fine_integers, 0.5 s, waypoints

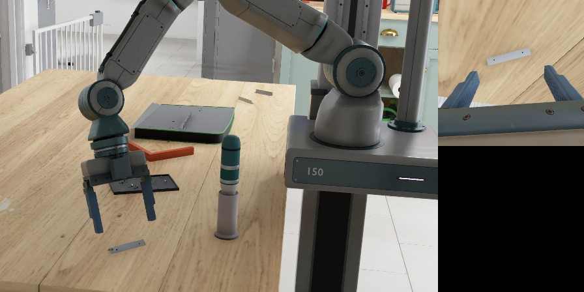R 425 -415 52, 26 27 -93, -57 82 8, 92. Base. Camera 1640 -133 581, -95 -9 -29, -11 99 4
42471,-41461,5247,-8123,26706,2628,9188,0,0,0

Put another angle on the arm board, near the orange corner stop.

42471,-41461,3247,-10163,25353,2333,9188,3,-1,1
